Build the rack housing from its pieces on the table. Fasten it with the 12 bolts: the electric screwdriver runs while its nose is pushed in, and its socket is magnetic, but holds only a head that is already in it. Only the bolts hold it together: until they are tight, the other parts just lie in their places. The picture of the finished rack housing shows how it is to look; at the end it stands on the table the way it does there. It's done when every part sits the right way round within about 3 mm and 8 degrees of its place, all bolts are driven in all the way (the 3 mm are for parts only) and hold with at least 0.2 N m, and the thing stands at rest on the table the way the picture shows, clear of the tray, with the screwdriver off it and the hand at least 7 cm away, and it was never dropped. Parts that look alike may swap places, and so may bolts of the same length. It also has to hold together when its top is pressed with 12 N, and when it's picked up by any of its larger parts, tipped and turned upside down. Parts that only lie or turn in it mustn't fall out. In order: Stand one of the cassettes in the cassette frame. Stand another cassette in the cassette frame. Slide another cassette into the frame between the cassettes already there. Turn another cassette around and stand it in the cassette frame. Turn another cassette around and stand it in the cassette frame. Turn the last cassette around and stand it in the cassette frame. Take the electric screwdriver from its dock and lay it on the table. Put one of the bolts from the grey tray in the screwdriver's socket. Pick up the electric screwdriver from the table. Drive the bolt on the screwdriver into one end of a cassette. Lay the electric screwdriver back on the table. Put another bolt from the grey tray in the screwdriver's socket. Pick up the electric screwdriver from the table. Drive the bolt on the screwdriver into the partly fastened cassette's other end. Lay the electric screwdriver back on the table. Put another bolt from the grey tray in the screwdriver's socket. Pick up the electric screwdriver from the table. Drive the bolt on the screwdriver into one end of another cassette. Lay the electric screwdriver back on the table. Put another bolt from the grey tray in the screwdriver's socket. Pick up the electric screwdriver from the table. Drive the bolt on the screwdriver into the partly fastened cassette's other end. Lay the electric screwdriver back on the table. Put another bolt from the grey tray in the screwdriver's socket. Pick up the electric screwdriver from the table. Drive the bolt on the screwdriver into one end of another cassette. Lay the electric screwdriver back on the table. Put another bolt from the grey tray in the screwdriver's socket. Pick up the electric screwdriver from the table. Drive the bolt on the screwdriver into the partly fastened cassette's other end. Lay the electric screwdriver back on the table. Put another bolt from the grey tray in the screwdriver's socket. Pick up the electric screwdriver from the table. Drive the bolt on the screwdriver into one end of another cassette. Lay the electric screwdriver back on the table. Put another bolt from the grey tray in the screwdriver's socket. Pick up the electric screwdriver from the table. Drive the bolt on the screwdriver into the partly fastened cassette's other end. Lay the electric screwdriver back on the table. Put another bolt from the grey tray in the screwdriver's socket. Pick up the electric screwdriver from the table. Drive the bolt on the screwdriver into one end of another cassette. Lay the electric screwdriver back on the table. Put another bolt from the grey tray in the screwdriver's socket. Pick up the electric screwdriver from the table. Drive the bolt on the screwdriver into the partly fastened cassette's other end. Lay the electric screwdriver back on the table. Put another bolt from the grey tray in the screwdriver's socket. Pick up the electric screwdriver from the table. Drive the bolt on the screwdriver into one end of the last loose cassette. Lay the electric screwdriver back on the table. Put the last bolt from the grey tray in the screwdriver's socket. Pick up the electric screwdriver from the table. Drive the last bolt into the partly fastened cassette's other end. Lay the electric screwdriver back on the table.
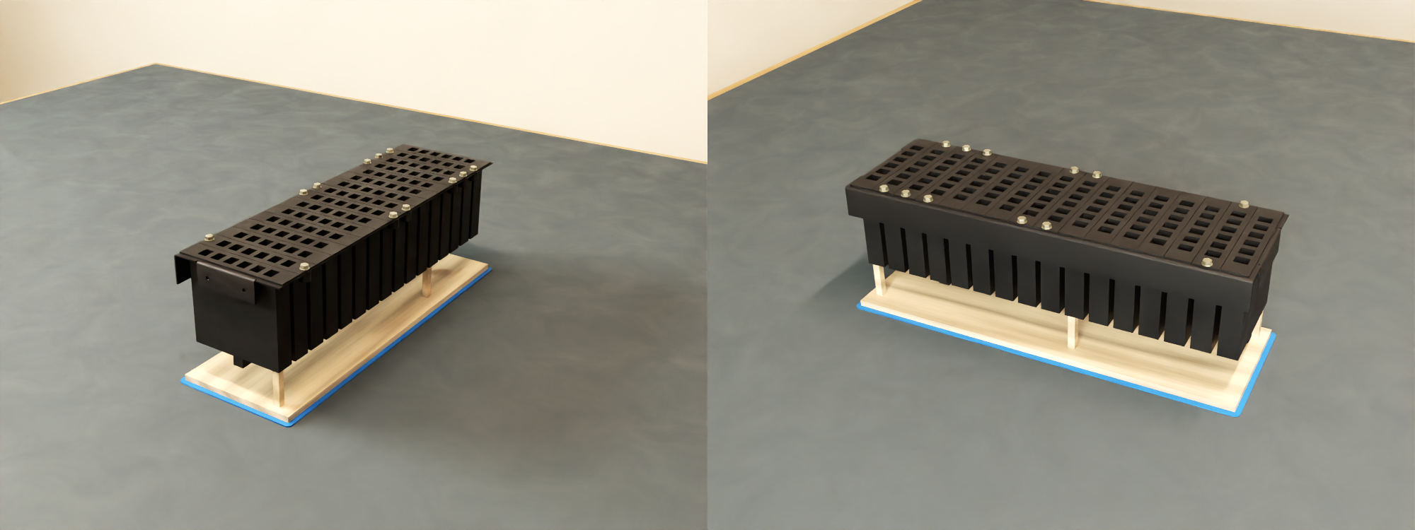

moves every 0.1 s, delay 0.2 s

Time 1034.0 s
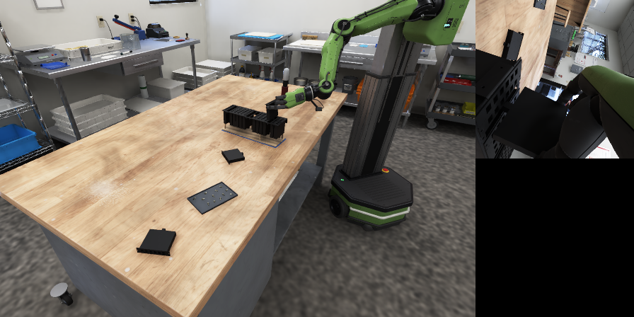C533 R539608528422533553442495419048t516504625i516589626m506545563r490543556e614540571

R501501499
R502500500498500500500
R502500501496500500500
R502500502495500500500
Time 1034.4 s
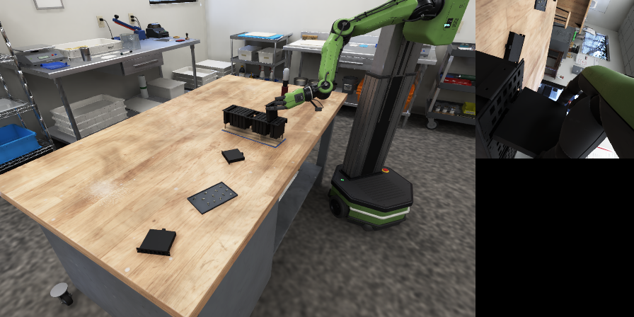C533 R539609528422535553442495418048t516504625i516589626m506545563r490543556e614540571

R502501503495500500500
hold
R500500501
R498500502
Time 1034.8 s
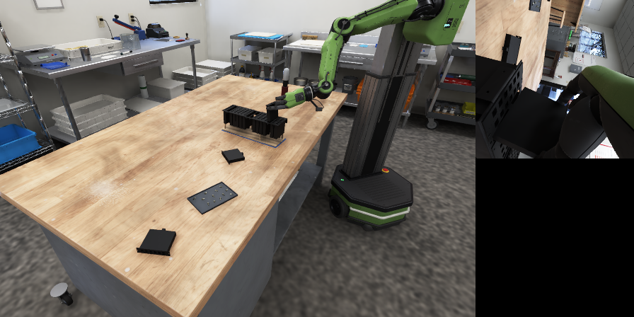C533 R540609529422538550442490419048t515504625i516589626m506545563r490543556e614539572

R498500503
hold
R500500501
R500501501
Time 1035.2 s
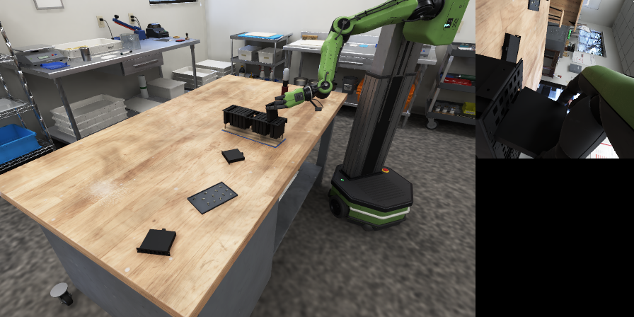C533 R539609530423539550442489419048t515504625i516589626m506545563r490543556e614538572

R500502501500500499500
R502501499t501531496i502470497
R504500498i502470496
R506499497
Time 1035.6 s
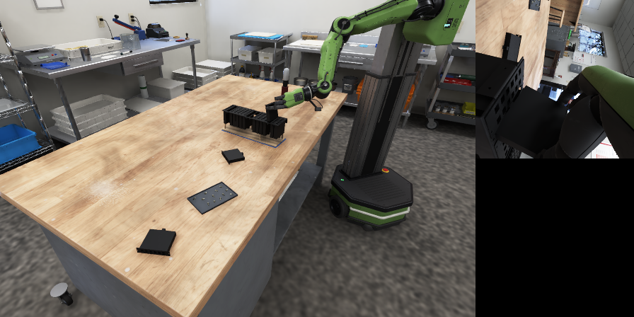C533 R539610530423539550442489419044t516507625i516588626m506545563r490543556e614539572

R506499497
R506499498
R505500498
R504500498
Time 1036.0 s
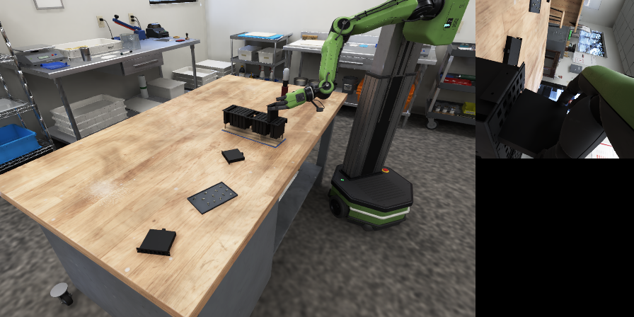C533 R541610529423539550442489419044t515507625i515588625m506545563r490543556e614539572

R502501499
R501502500499501499500t501529496
R501502501499500499500
R501502501500499499500
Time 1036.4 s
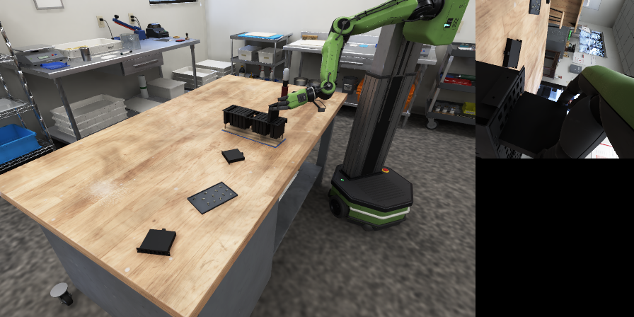C533 R542610528423539550442489419044t515507625i515588625m506545563r490543556e614539572

R501502500
R500503500501501499500
R500503500502500499500
R500504499503499498500
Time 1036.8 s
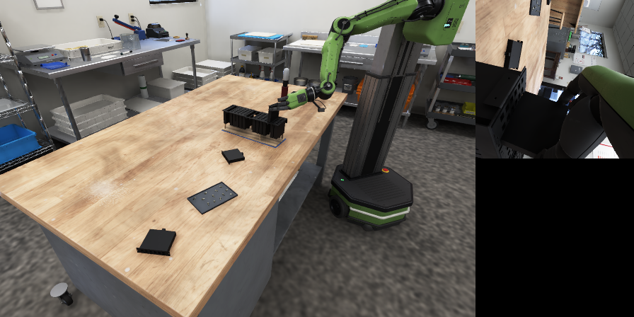C533 R542611528423540549443489419044t515507625i515588625m506545563r490543556e614539572

R499504498504500498500
R498505498504501498500
R499506498503500497500
R499506498503500498500
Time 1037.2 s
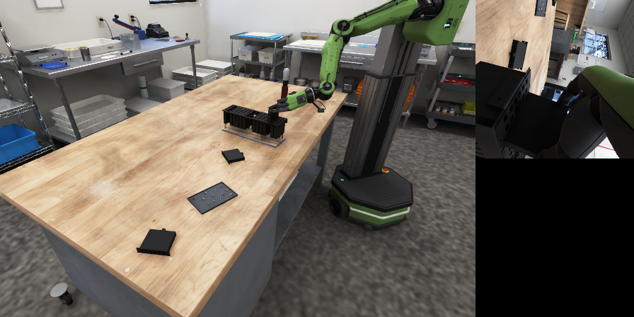C533 R541612528424540551442494419044t515507625i515588625m506545563r490543556e614541572

R500504498503500498500
R500502499
hold
hold
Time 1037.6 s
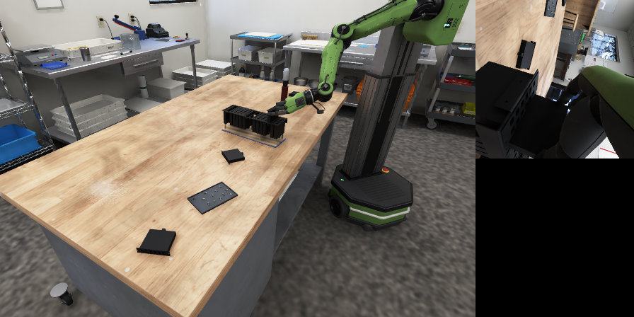C533 R541614527425540553442499419044t515507625i515588625m506545563r490543556e616545571

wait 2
R501501500
R501503500
R500506500
R500509500
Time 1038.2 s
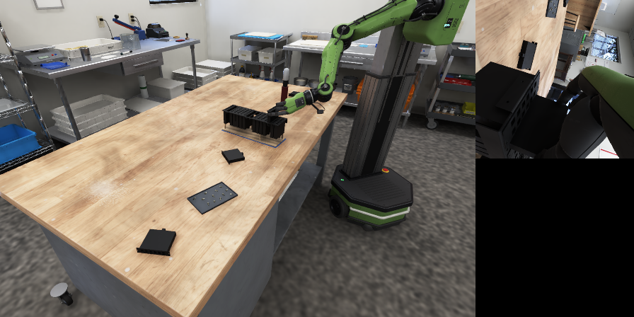C533 R541615527425540553442500419044t515507625i515588625m506545563r490543556e616545571

R501510500
R501510500
R501509500
R501507500
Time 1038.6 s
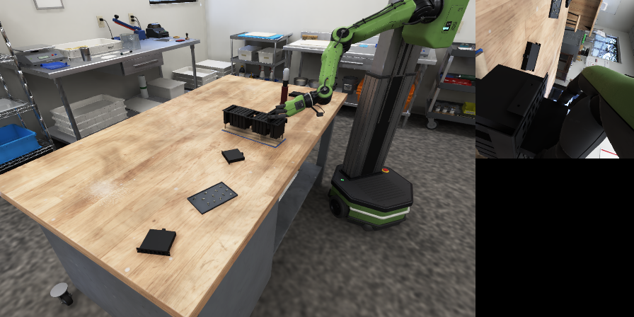C533 R541618527425540553442500419044t515507625i515588625m506545563r490543556e616549571

R501505500
hold
hold
hold
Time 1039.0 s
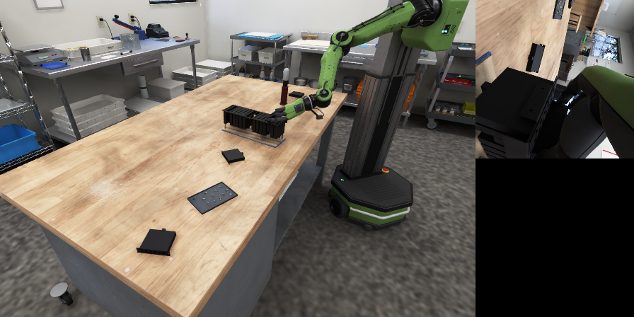C533 R541621527425540553442500419044t515508625i515588625m506545563r490543556e616552571

hold
hold
hold
hold
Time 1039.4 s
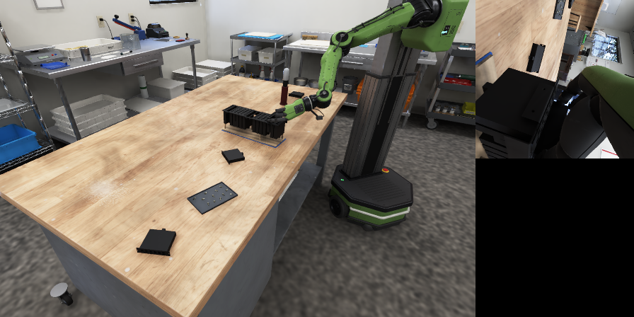C533 R541622527425540553442500419044t515507625i515588625m506545563r490543556e616552571

R501500501t501519499i501480499
R500501500499500500500t500504500i500495500
Rt500499500i500501500
Rt500498500i500502500
R501500499t500497500i500503500
R503500499500500500500t500495500i500504500m500500501r500500501
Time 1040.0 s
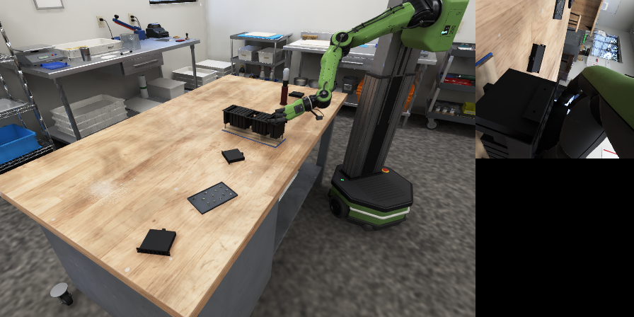C533 R541622527426541553442499419046t515506625i515590625m506545563r490543556e616553571

R504500498t500492500i500506500m500499505r500499505
R504500498t500491499i500506500m500500506r500497506
R504500497i499505500m500500506r500498507
R504500497t499496499m500500506r500499505
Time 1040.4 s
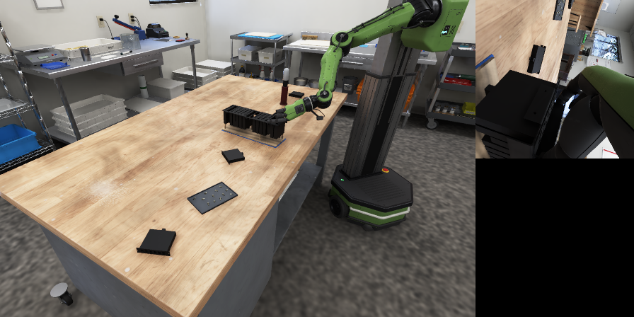C533 R542622526426541553442499419054t516500625i515595625m506544565r490542557e616553571

R503500497t499501500i500499500m500499505r500500504
R503500498t500504501i500495501m500500502r500500501
R504500499m500500499
R504498499t500501500i500499500m500500499
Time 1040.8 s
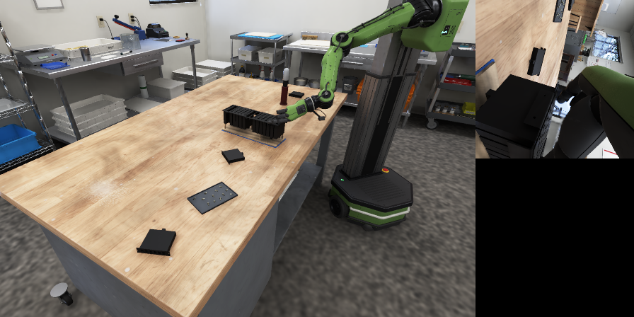C533 R543622525426541553442500419063t515494624i515600625m506544573r490540565e616553571

R503494498501500502500t500495500i500505499m500500501r500500501
R503491498502500503500t500491499i500509498
R502489499503500504500
R501488499503500504500
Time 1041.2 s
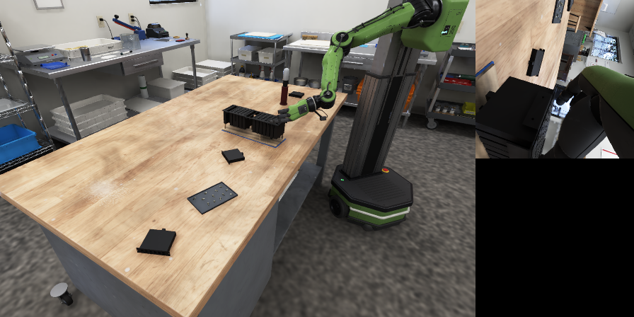C533 R544621524425540553442499419060t515496625i515598626m506544573r490540565e616552571

R501489500503500504500
R500493500
hold
hold
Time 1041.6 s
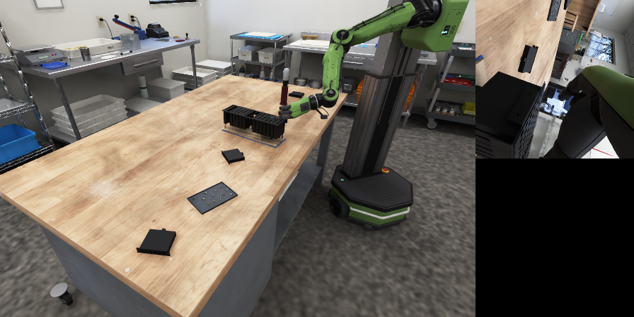C533 R545616524423533555442500419071t515489623i515605624m506544574r490540566e615550570

hold
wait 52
R500498499500500501500t500502501i500498501
R499491492501502502500
R499483485502504502500
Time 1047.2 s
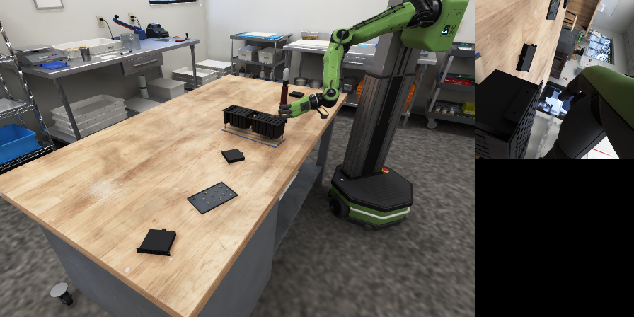C533 R545616524423532555442500419071t515489623i515605624m506544574r490540566e615549570

R499476480504507503500
R499469479505508502500
R498466482505509501500
R498466487506510499500
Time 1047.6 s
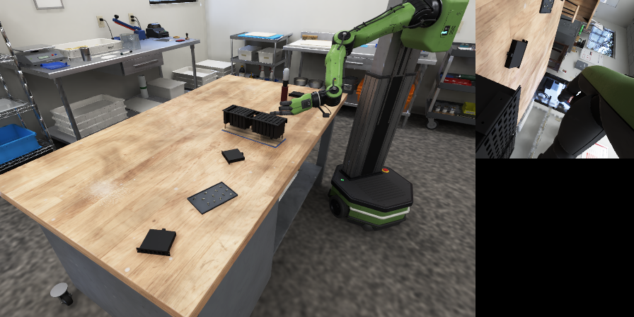C533 R544607518426528562436501423068t515491624i515603624m506544574r490540566e616551566

R500468490506510497500
R501469491506510495500
R504472493506510492500
R506474495506509490500
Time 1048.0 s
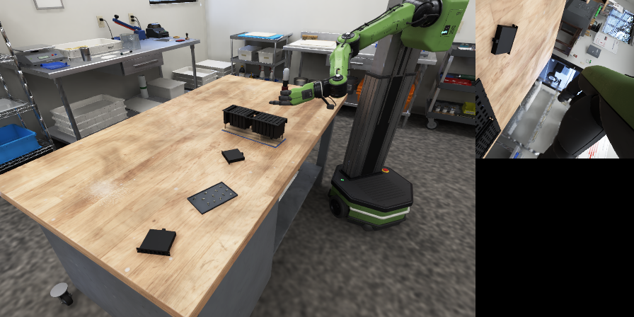C533 R544593512437524574425509434068t515491624i515603624m506544574r490540566e619552557

R507478497506507490500
R506483499504505491500
R504489500503504493500
R503492500502502495500
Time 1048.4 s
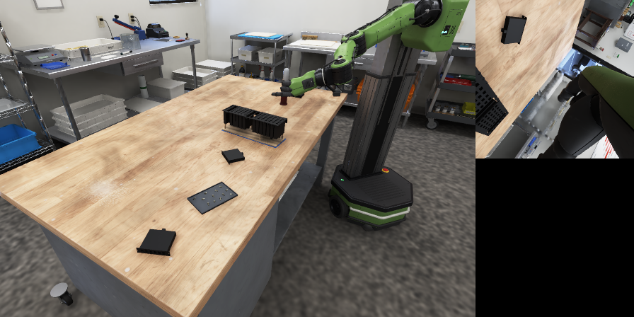C533 R547583511451526583421526445068t515491624i515603624m506544574r490540566e622550548

R502496500501501498500
hold
hold
hold
